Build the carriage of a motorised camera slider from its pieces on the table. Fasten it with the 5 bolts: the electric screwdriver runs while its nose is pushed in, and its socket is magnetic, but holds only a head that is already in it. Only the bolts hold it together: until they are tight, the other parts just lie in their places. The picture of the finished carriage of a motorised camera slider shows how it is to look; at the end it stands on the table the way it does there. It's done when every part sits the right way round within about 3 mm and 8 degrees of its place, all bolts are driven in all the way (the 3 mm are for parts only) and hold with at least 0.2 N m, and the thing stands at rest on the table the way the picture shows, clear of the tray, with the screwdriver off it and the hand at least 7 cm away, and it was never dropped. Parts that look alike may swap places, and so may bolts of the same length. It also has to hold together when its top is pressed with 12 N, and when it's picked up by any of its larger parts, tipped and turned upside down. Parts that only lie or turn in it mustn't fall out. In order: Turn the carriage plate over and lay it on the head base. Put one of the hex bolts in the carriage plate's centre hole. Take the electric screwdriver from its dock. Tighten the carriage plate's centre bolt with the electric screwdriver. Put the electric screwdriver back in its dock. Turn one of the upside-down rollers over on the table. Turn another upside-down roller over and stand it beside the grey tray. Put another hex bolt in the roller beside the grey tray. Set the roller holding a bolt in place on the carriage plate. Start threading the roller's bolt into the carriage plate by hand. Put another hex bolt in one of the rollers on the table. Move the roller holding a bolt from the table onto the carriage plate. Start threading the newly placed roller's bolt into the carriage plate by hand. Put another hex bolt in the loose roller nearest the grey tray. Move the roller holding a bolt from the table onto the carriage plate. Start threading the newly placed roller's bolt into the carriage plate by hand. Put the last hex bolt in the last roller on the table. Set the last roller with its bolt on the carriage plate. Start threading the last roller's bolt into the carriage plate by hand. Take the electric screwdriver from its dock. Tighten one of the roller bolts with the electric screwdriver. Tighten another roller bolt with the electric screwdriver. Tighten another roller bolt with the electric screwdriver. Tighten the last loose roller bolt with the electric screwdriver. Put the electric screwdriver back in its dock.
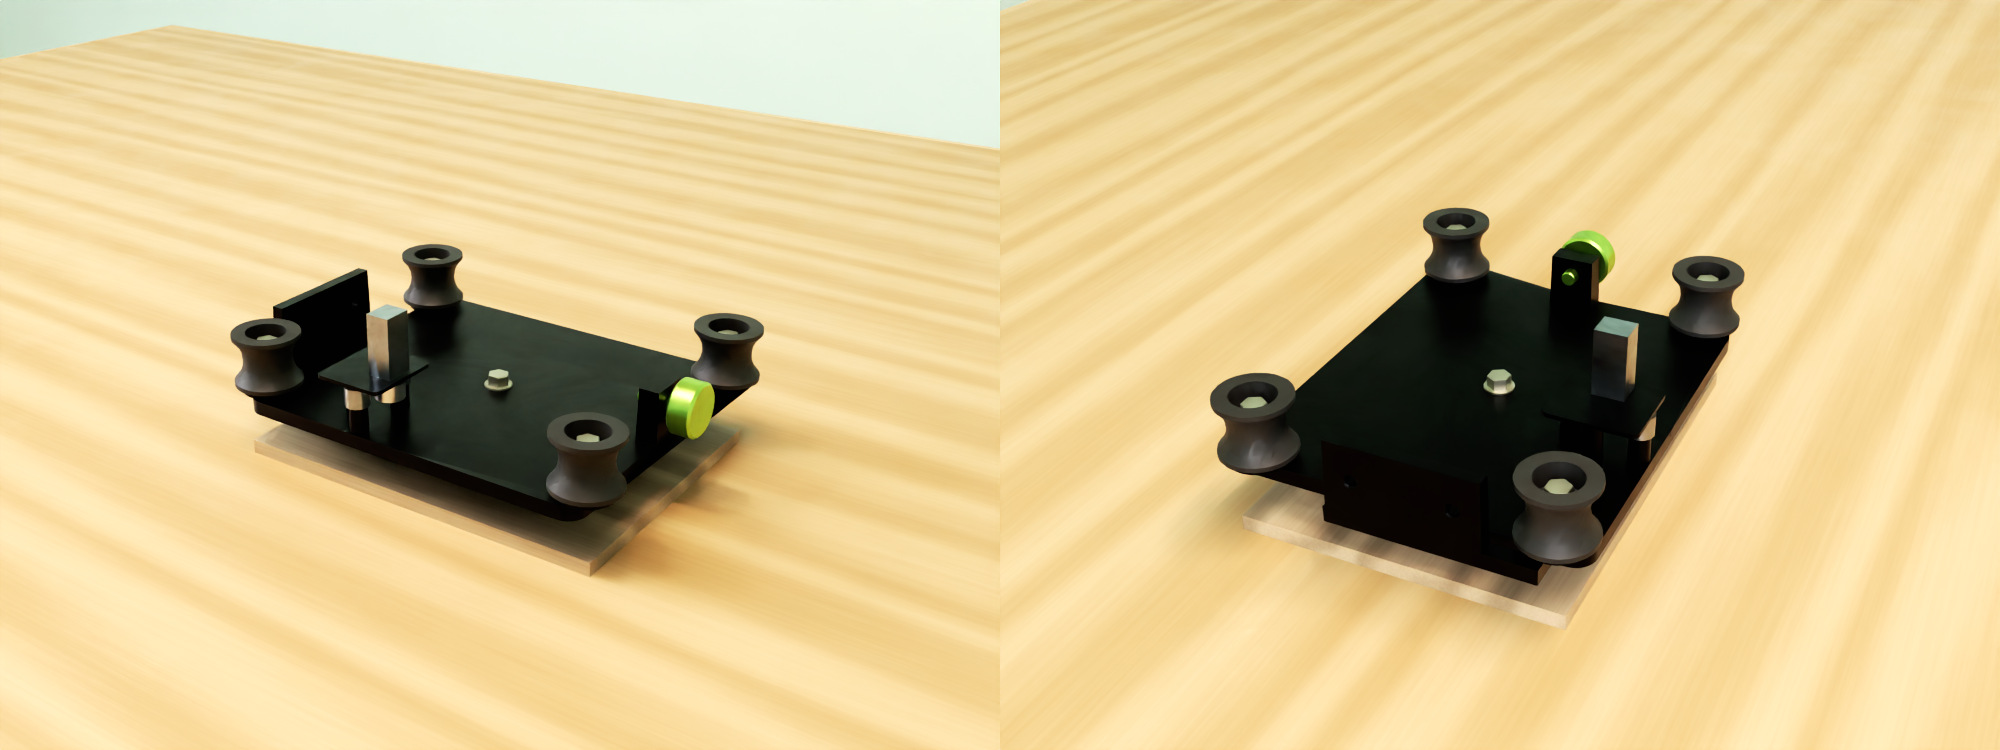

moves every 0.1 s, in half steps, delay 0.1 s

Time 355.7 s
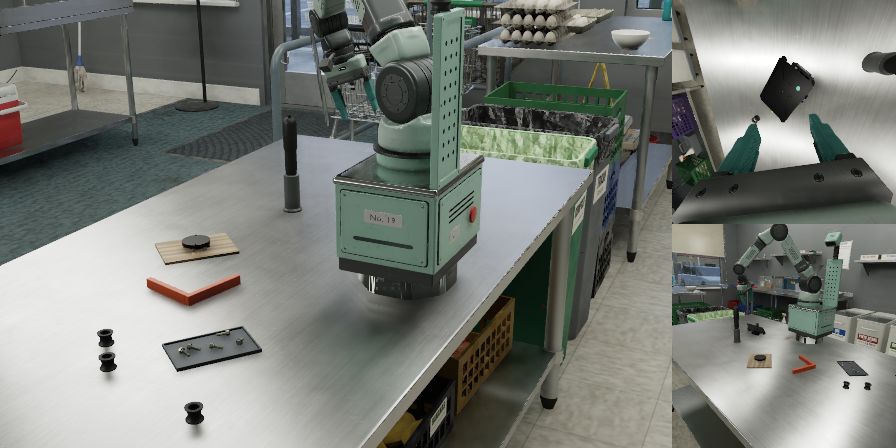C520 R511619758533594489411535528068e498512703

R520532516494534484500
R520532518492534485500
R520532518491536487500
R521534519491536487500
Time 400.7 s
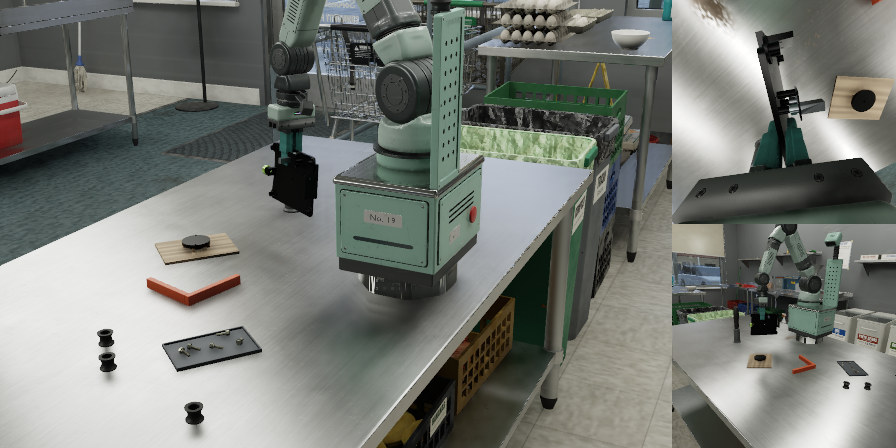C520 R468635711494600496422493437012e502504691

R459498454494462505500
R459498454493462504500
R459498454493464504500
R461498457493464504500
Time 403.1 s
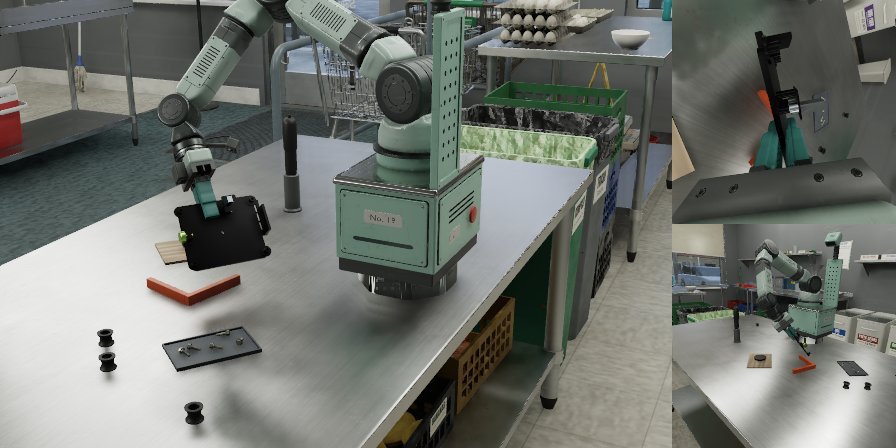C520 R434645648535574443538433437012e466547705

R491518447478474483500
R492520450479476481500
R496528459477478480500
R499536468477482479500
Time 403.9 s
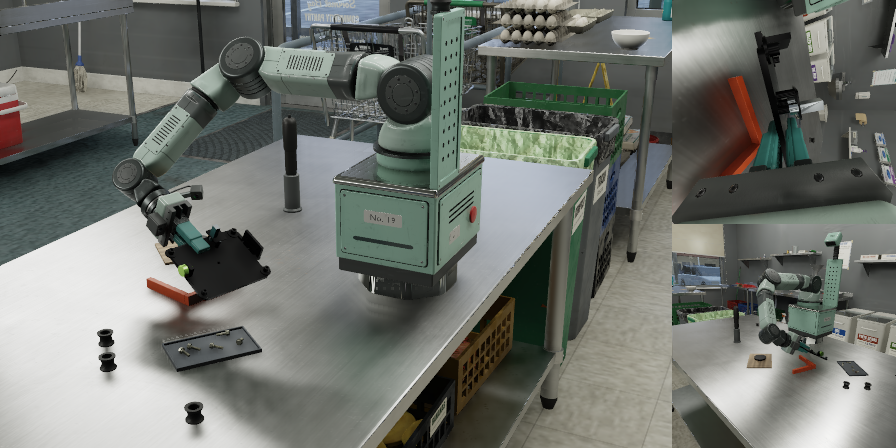C520 R433659634567541438530409472012e451585694

R502516499
hold
R500498500499500498500
hold
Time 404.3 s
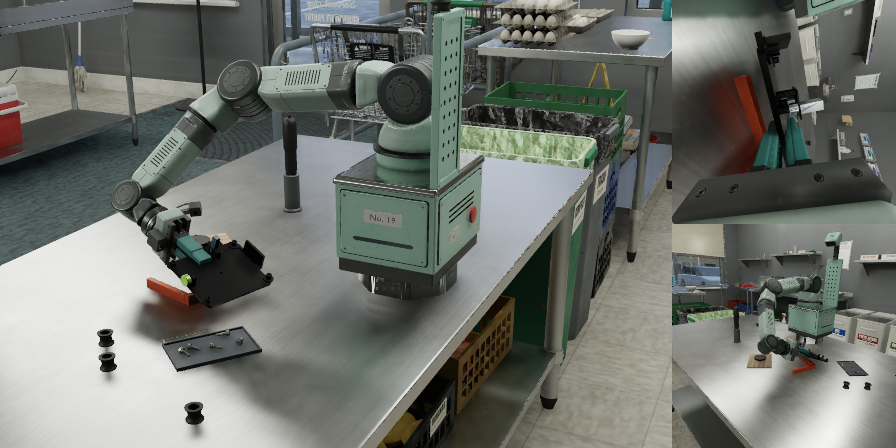C520 R433662634570535437526406477012e451589692

hold
hold
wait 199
R500502500
R501506498501498498500
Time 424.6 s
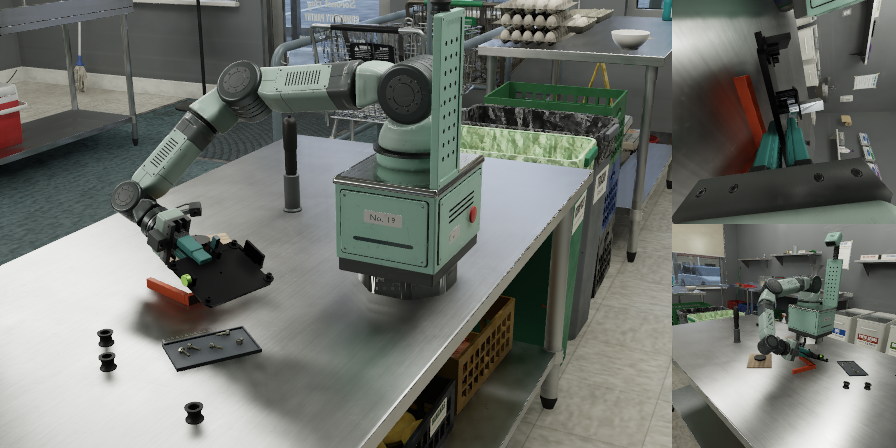C520 R433662634570534437526406477012e451590692

R501510498
R502510499
R502510501498498499500
R502508501
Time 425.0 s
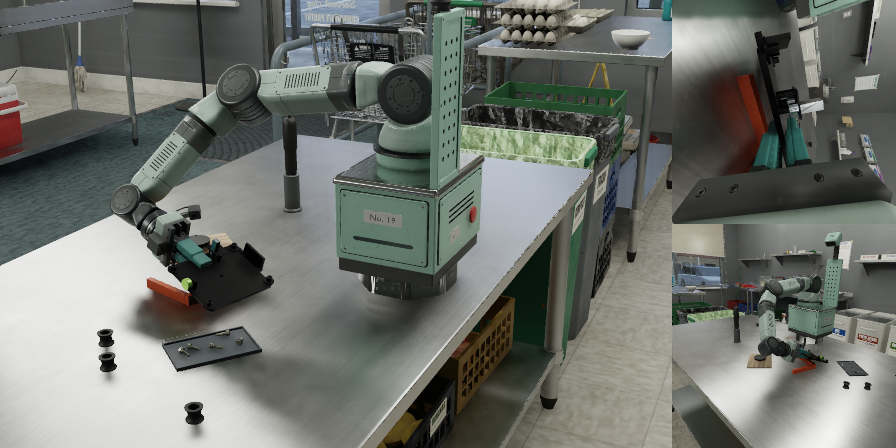C520 R433664634571534438526406477012e451592691

R500508500501498498500
R501508498501498498500
R501508498
R502508499
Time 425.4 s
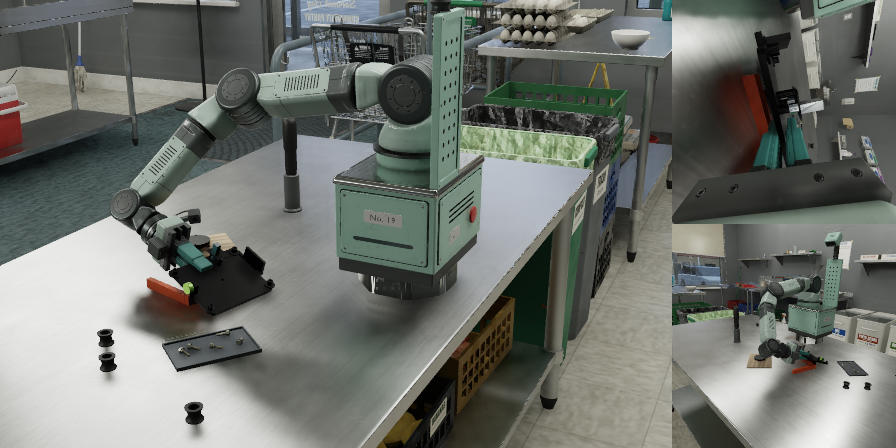C520 R433666633572534439526406478012e450594690

R502510501
R500510500
hold
R500504500500500500531
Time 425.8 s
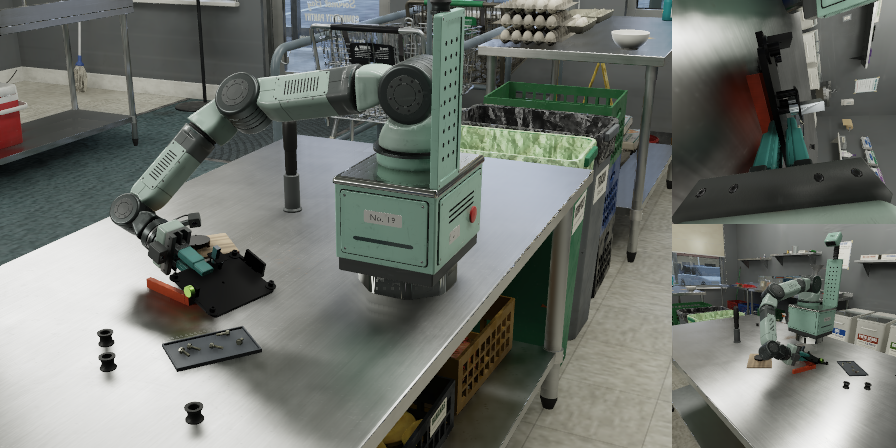C520 R433668633572534439525406478012e450595689

R500502500499500502500
hold
hold
R500500500
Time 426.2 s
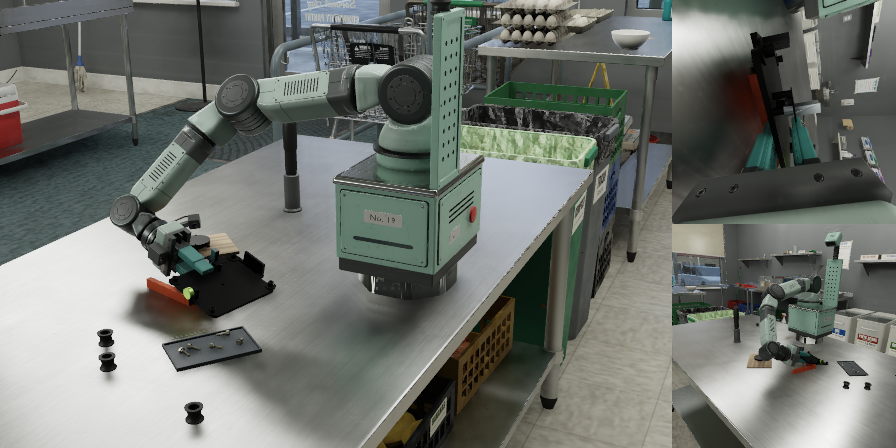C520 R434668633572534439526406478037e450595689

hold
hold
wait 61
R492496506
R481490515
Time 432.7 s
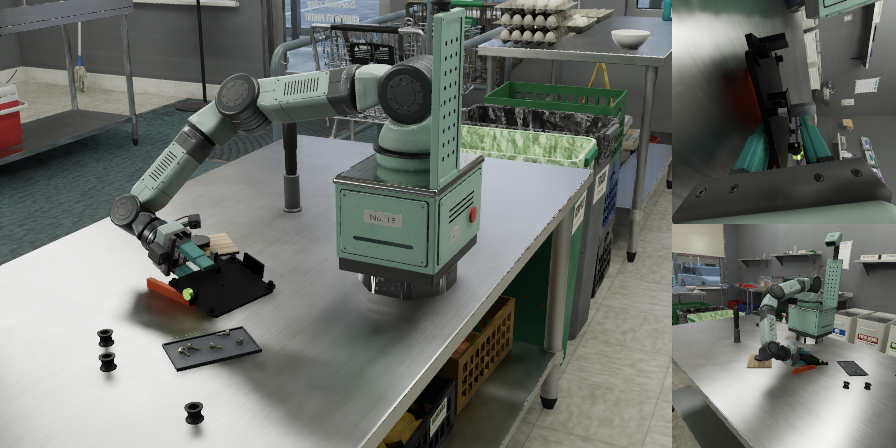C520 R433668634572534439526406478043e450596689

R470486522
R465484527
R465480527503500503500
R470476524508500509500
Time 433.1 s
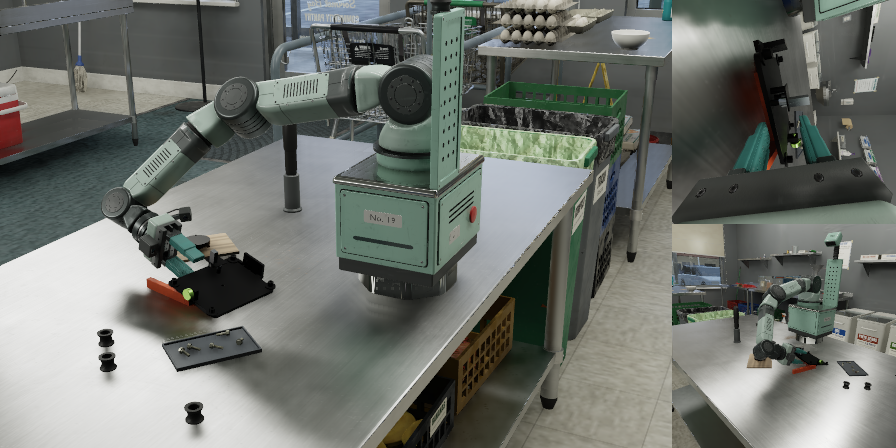C520 R426665639572535440527406477043e450597687

R478470516514500517500
R488466511520500525500
R494462507524500530500
R496462507526500531500
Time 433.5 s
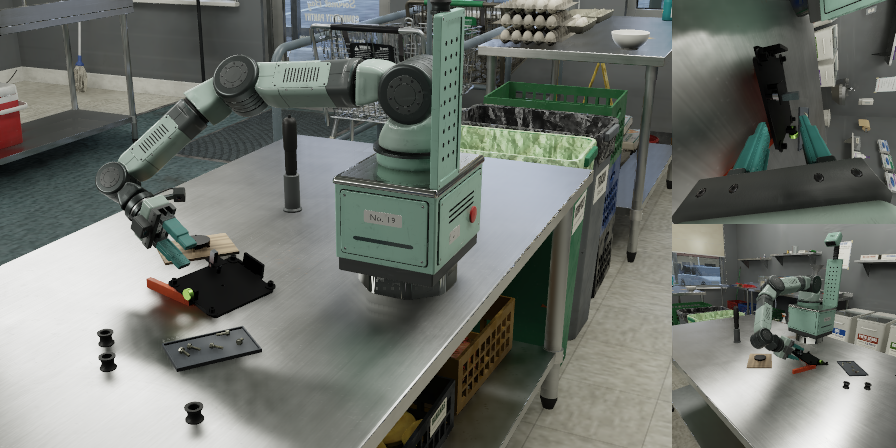C520 R423658642565553445541415466043e450580691

R498466508526500531500
R500472506526500531500
R507482506526502531500
R511490503526502531500
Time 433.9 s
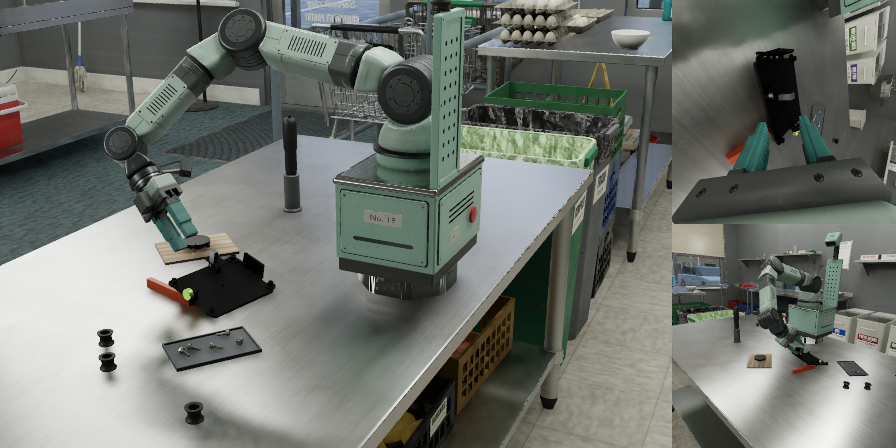C520 R424652643550575457557434451043e454558692

R516494503524500530500
R521498500526500531500e526420483
R524502503527502529500
R525504501526502531500
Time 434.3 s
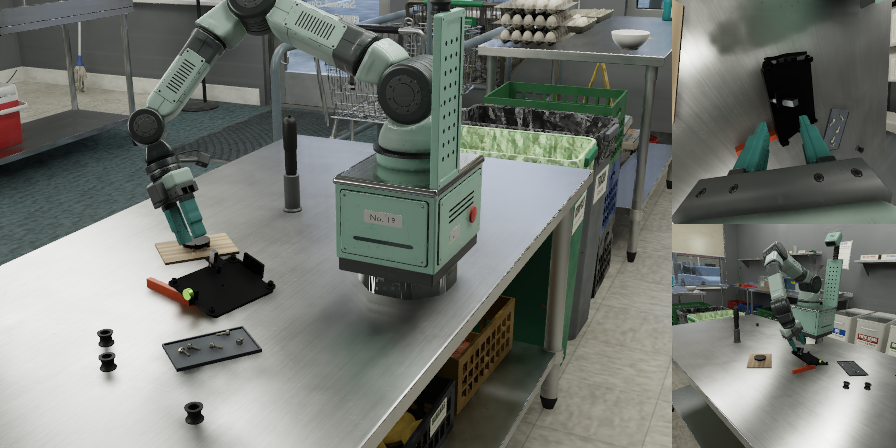C520 R428652643532591472568457441043e459542688

R523504501526500531500
R523502501527500529500
R523502501527500529500
R521502498526500531500
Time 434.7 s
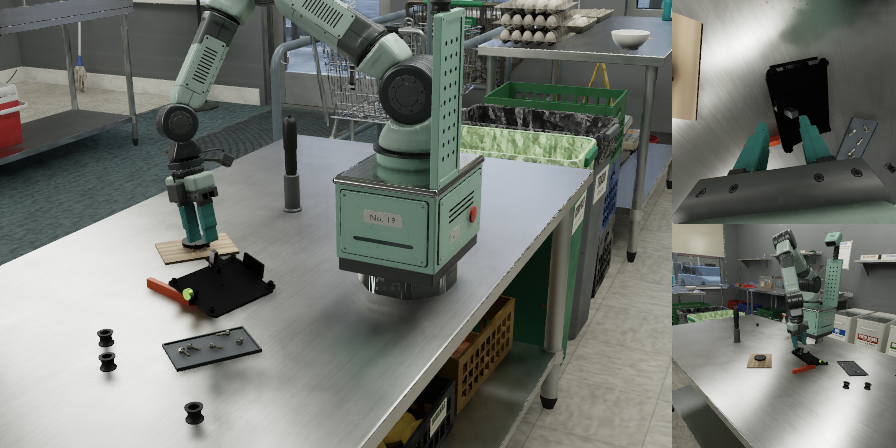C520 R432653643512599490574485435043e463527674

R518502495525500528500
R514500494522500525500
R511502493520500523500
R511502491520500523500
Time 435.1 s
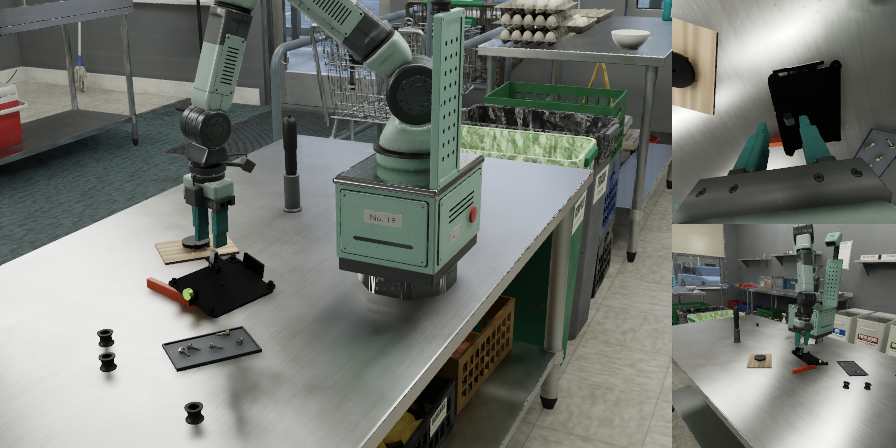C520 R436654642493600506575509434043e468519650

R509502490519500520500
R508500494516500517500
R504500495511500512500
hold
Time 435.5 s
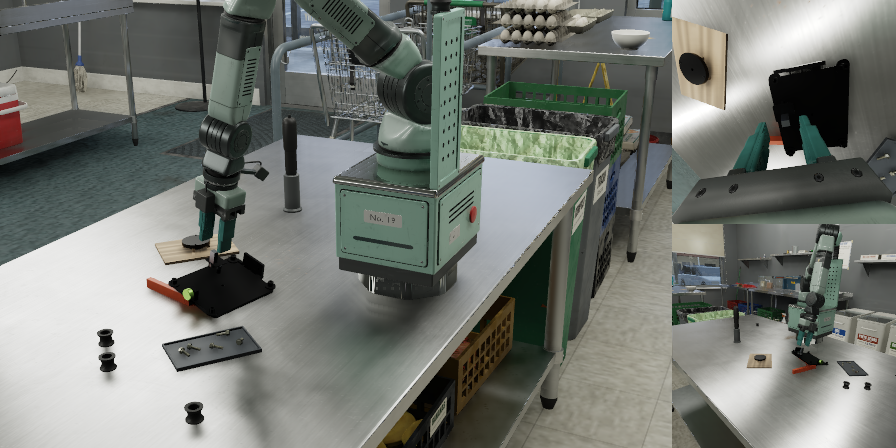C520 R437654641481597517573525436043e475520625

hold
hold
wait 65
R499506502500500500489
R498516501
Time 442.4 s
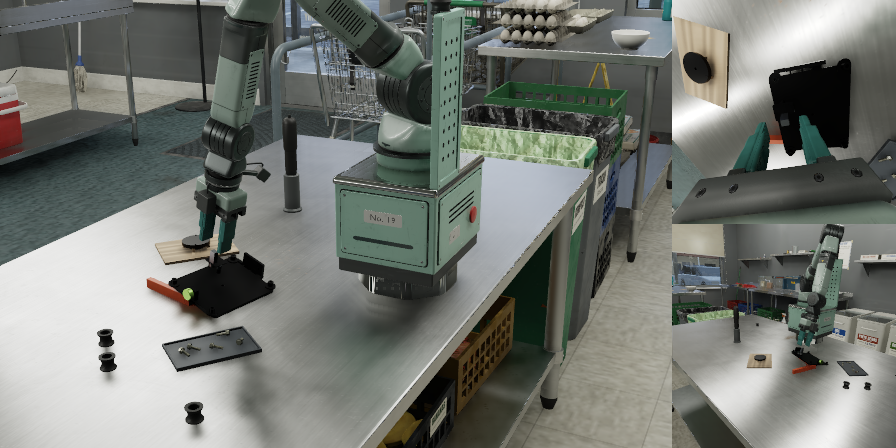C520 R437654641481597517573526436043e475520624

R498528501
R495534503
R494534505
R494526505
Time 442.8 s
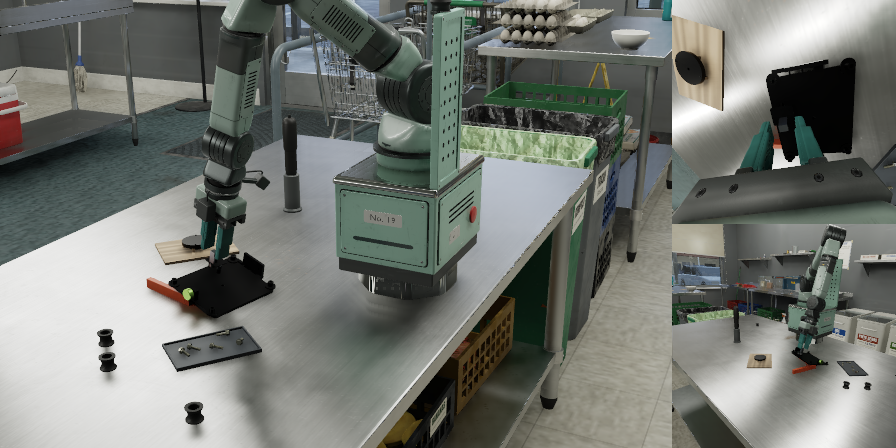C520 R436660641481597517573526436032e471526620

R497516503
hold
hold
R500500500500500500468
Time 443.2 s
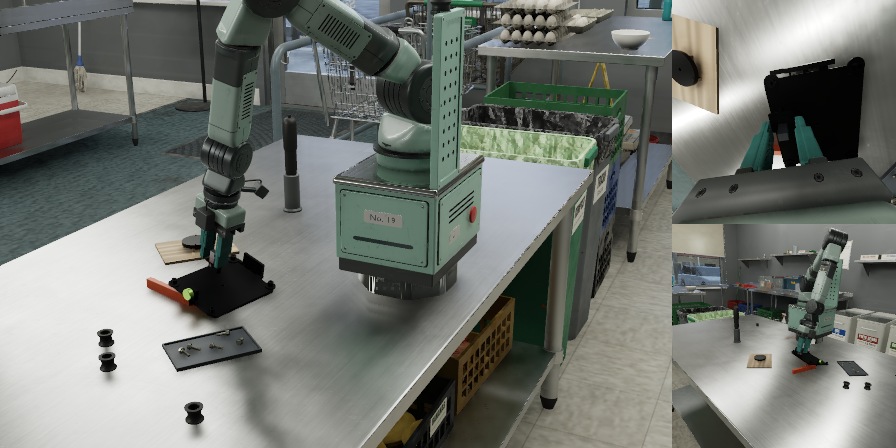C520 R436662642481597517573526436032e470528619

hold
hold
hold
hold
hold
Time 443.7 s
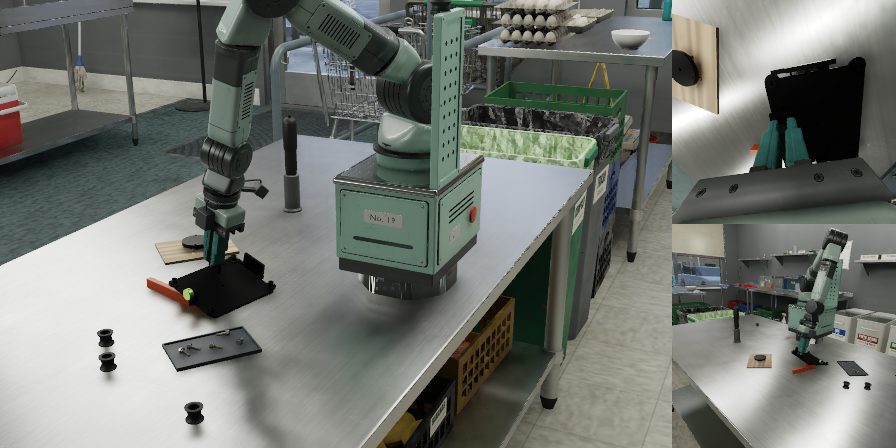C520 R436662642481597517573526436012e470528619

hold
hold
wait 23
R500486500
R499468502
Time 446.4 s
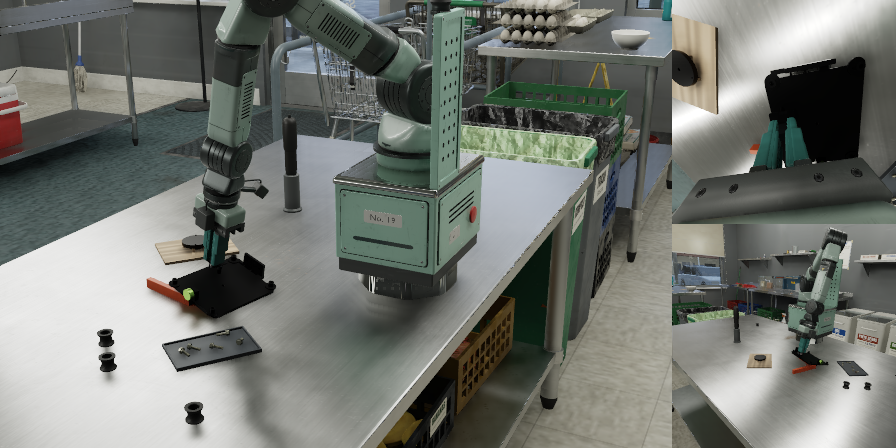C520 R436662642481597517573526436012e470528620

R490456518497508497500
R484454541493518494500
R472468567488526490500
R468490580484530489500
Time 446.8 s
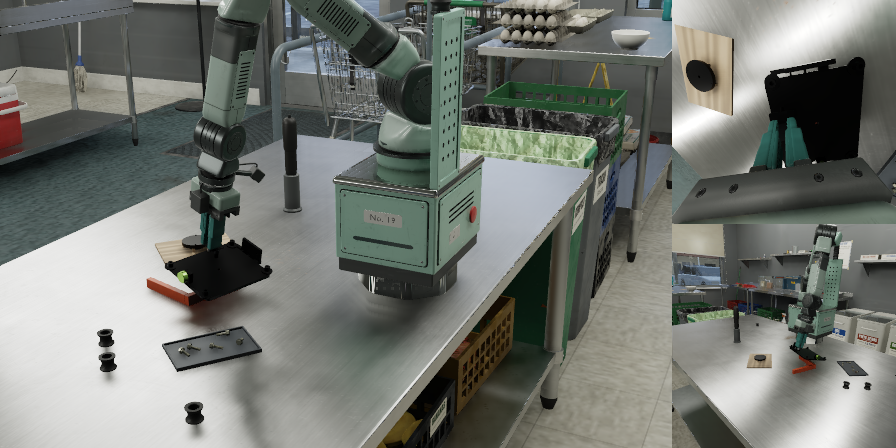C520 R433654649486598516567521429012e469520639

R465508590483536488500
R466514586484536489500
R467514582484534491500
R472512573483530493500
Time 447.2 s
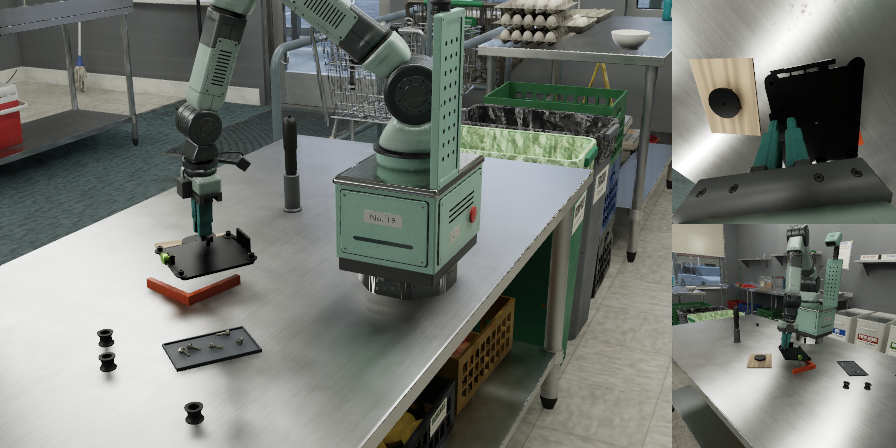C520 R426656666497600507549508413012e464525668

R477508562487524494500
R485504542490516497500
R492502519
R497500510
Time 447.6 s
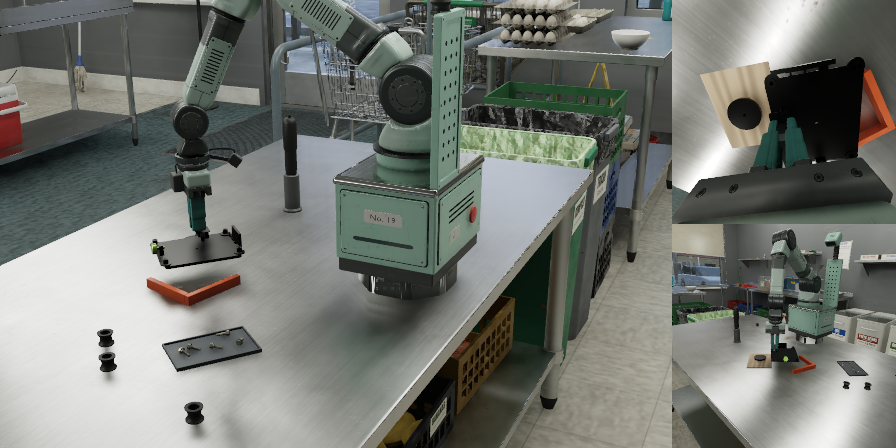C520 R423658676500600501537501407012e464529682

R500498500498500499500
hold
hold
hold
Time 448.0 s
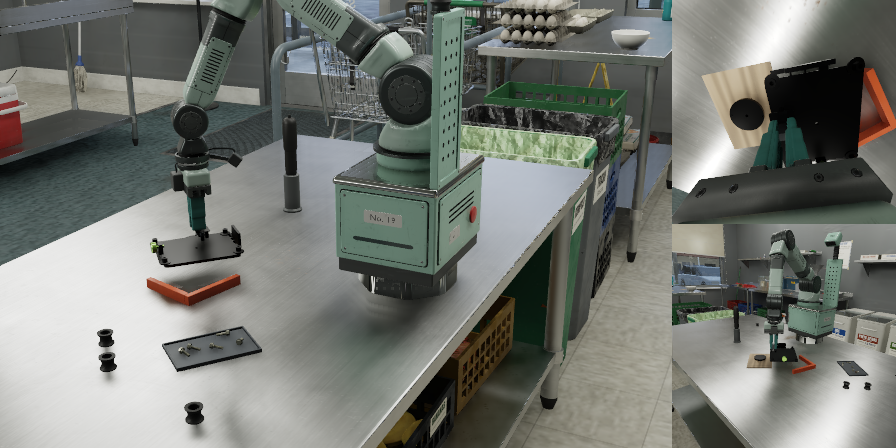C520 R423658676500600500537500407012e464529682

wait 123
R499498504
R496496520
R492496541
R487500565
R483502583
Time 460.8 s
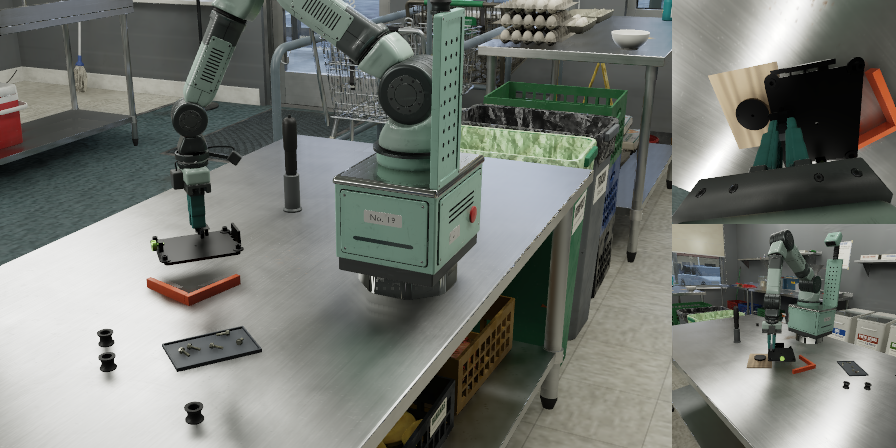C520 R422658682500600500537500407012e465531687

R481502592
R480502588
R483504576
R490508555
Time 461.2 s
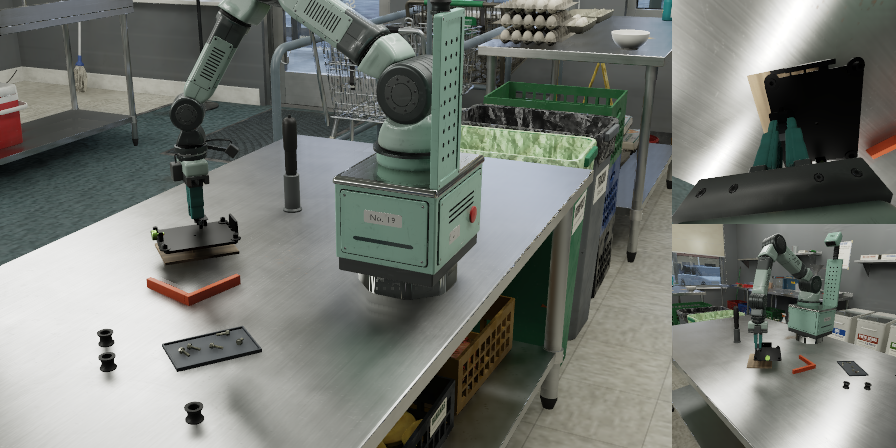C520 R418659700500600500537500407012e468536698

R495512530
R501514511
R500510500
R502508501
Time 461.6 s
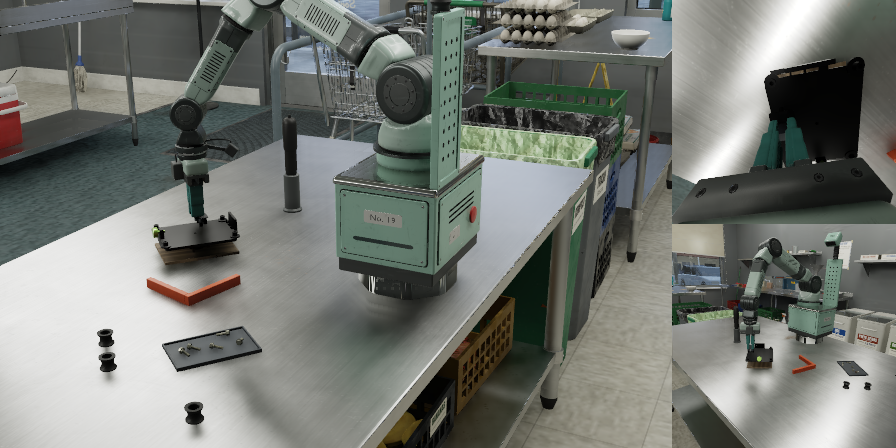C520 R417662705500600500537500407012e467539701

R500506500
R500506500
R500506500
R500504500
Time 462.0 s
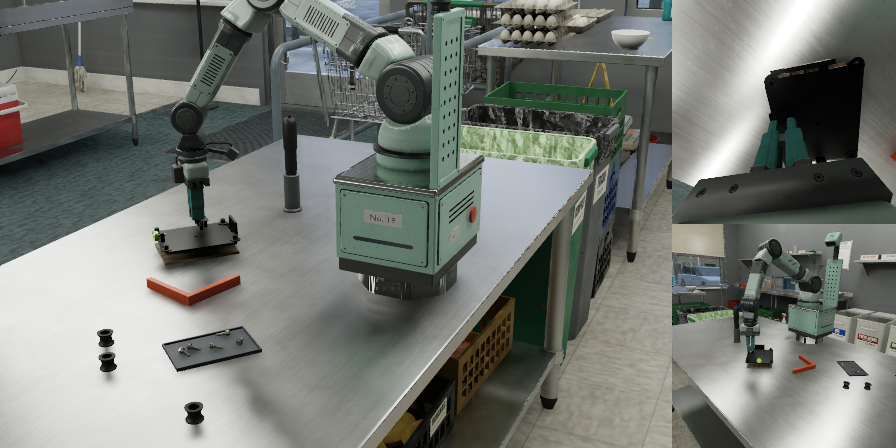C520 R417663705500600500537500407012e467540701

R500502500
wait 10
R500500500
R501498498
hold
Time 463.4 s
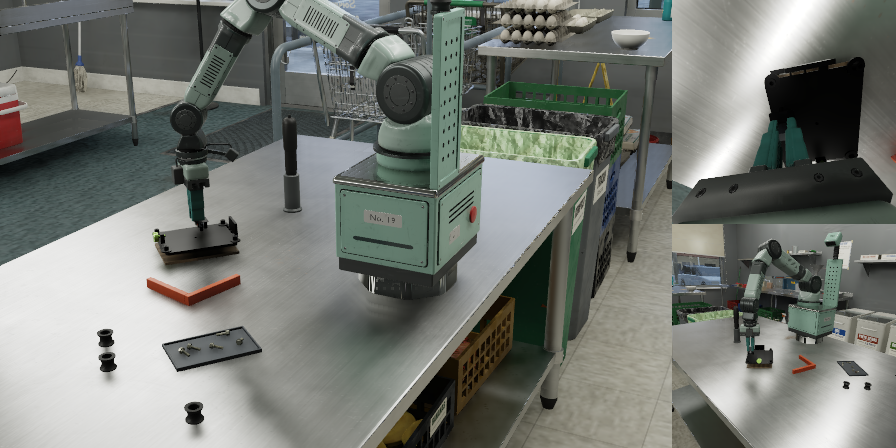C520 R417664705500600500537500407012e467540701

R500500500500500500518
R500500500
hold
hold
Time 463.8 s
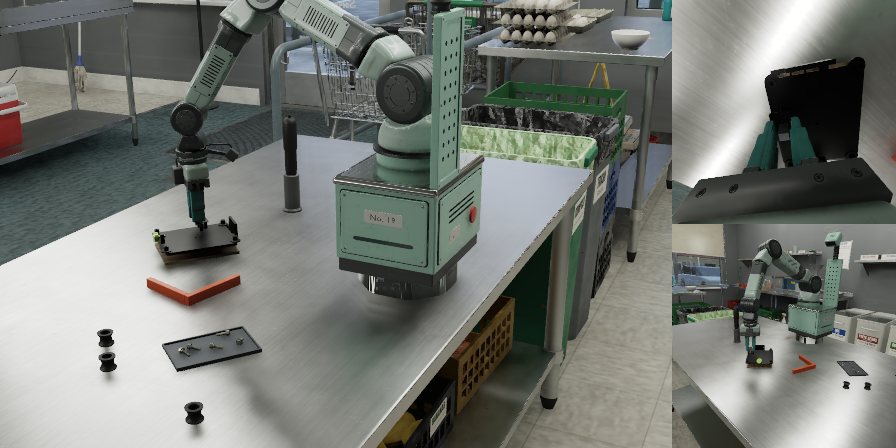C520 R417664705500600500537500407030e467540701

hold
R500492500
R500480500
R502466501
R502458499
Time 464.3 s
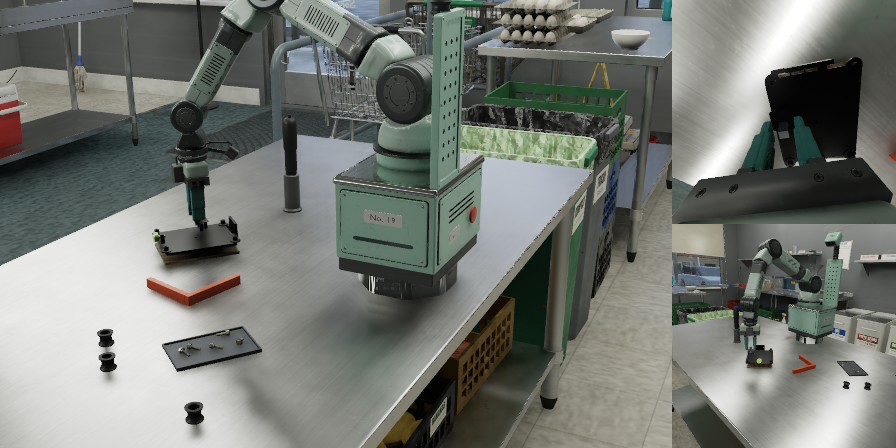C520 R417661705500600500537500407030e468537701

R501460498
R501470498
R502482501
hold
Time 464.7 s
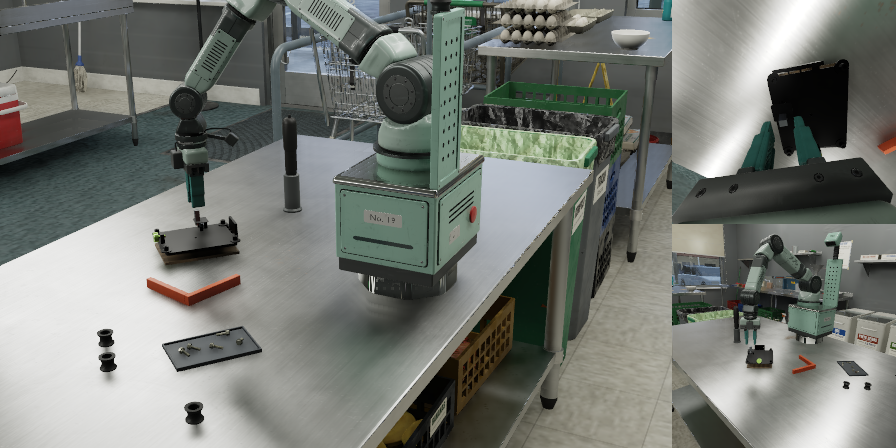C520 R418654705500600500537500407030e471533700

hold
hold
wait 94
R500500494501498498486
R504502480504496495500
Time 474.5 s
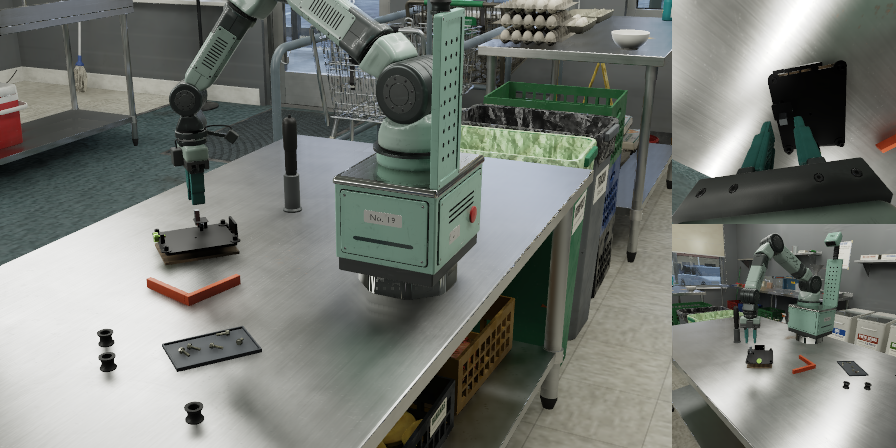C520 R418653705501600500537500407030e471533700

R511504457505490491500
R521504435506486487500
R530506415508480481500
R533508403510478480500
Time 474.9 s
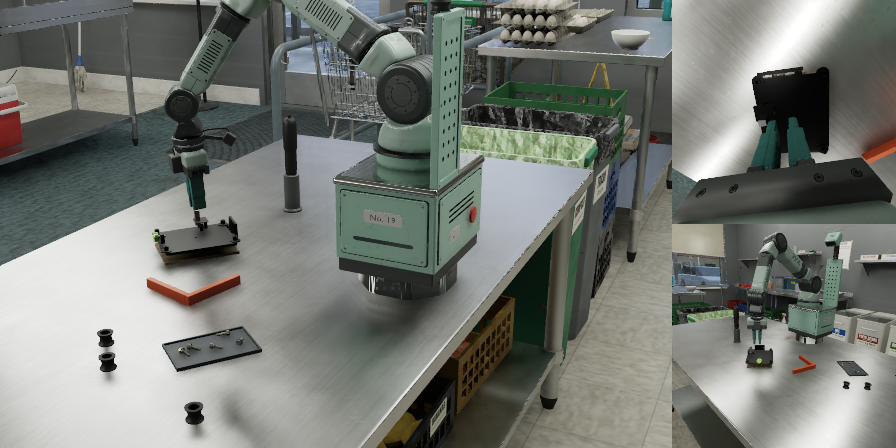C520 R422654693509599505546500411016e466531691

R534508395513476479500
R532506393515476479500
R534506393515476479500
R533508397514478481500e474514419
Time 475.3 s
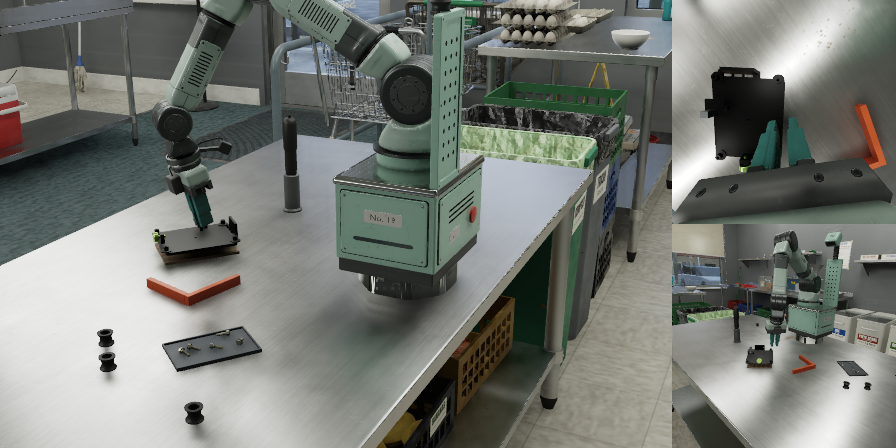C520 R428656671521596517560500420016e460531672

R533508397514478481500
R532506399516478482500
R530506400518476482500
R527510402518476482500
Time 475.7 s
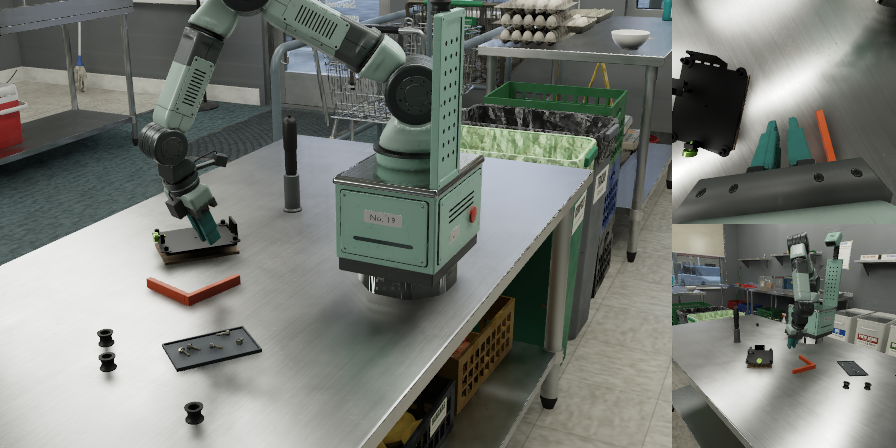C520 R435657651529590531573500431016e456536655

R527512402517478484500
R530514400519478485500
R532512401519476487500
R533510403519476487500
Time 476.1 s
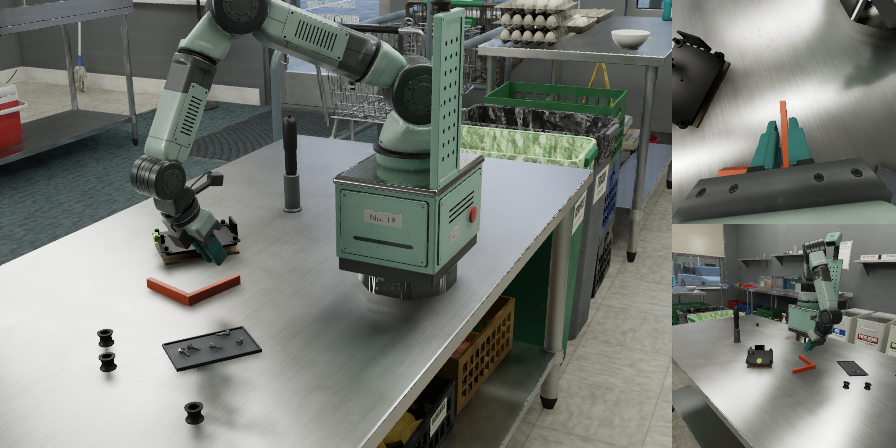C520 R440659630532582548583500444016e454544635

R532508401521478487500
R533510397521478487500
R532510395522478490500
R530508398521478492500
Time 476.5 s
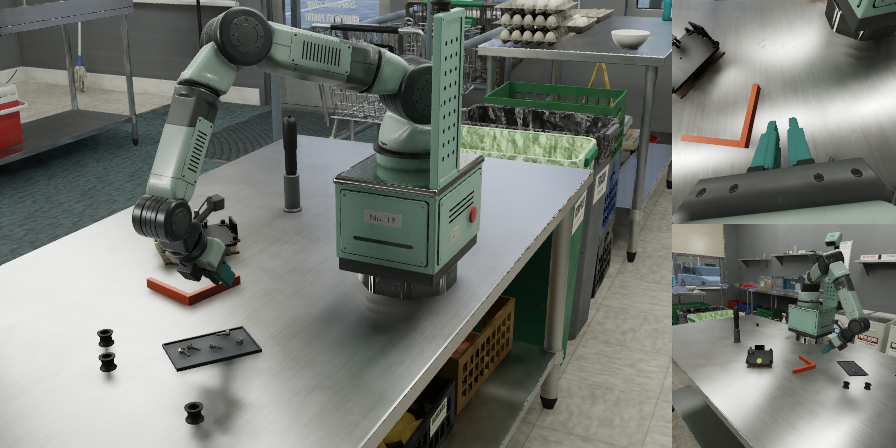C520 R447661609530571564591500458016e457556614

R532508401521476492500
R532508399521476492500
R530512407521478494500
R527518418518482495500
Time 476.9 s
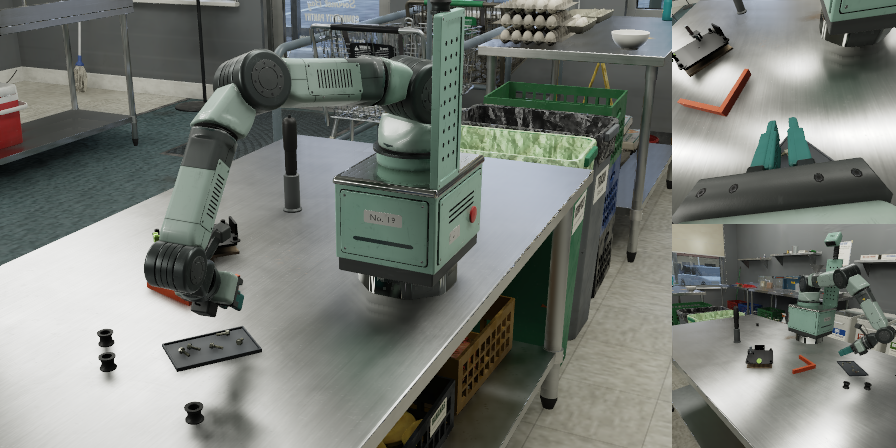C520 R453663589522558578596500473016e467572595

R519526443513486498500
R512534468507492498500
R503528490
R501516498500500500500
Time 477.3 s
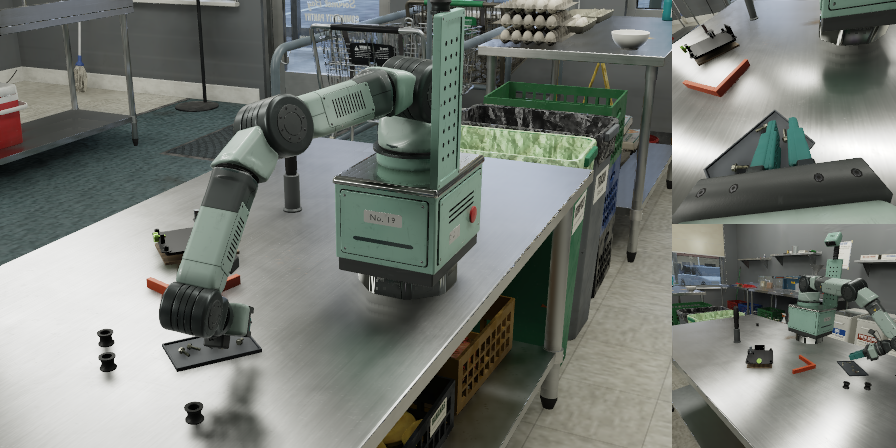C520 R456668581518553583598500479016e473585588

hold
hold
hold
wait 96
R498506501500496500500
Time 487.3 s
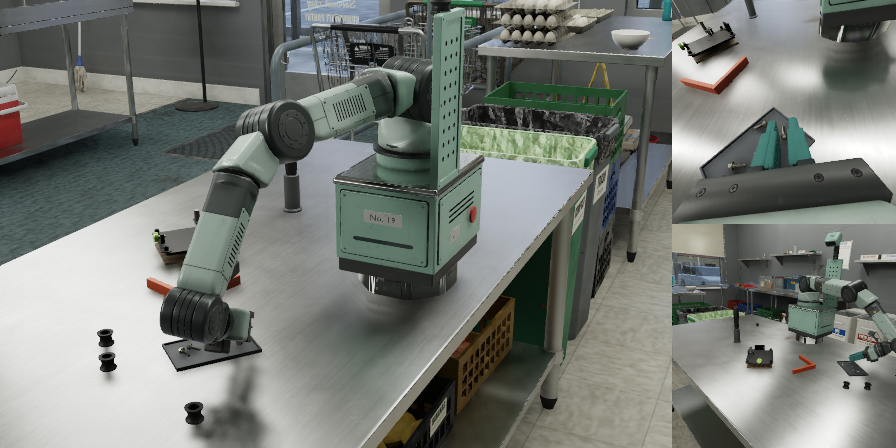C520 R456669581518553583598500479016e473585588

R496514501500494500500
R496518501500494500500
R498518501
R500514500500498500500
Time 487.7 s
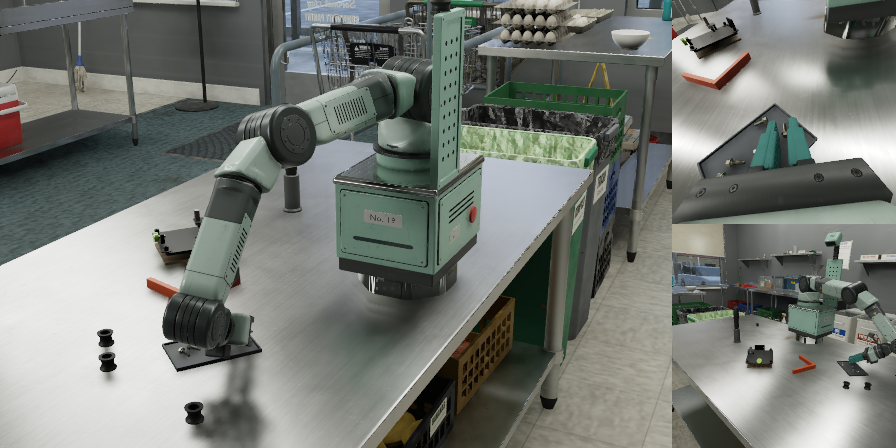C520 R455672581515553583598500483016e474588588

R500510500
R500506500
hold
hold
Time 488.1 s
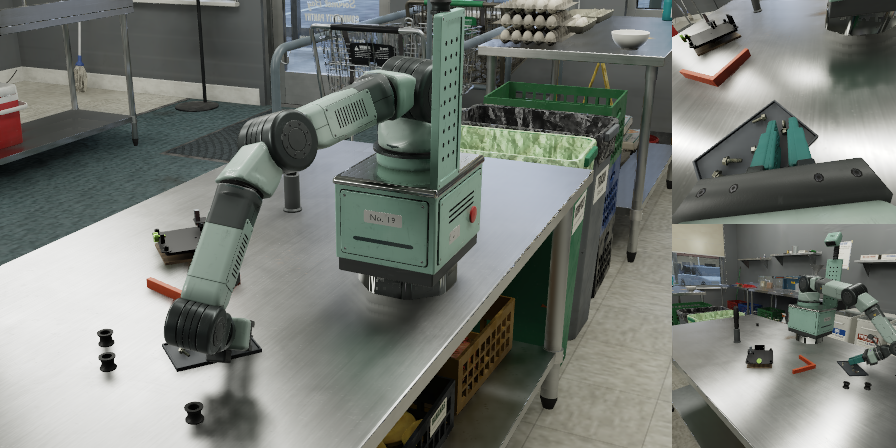C520 R455673581514553584599500483016e474589587

R502502501500500500495
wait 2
R500502500500500500505
R500502500500500500505
R500502500500500500505
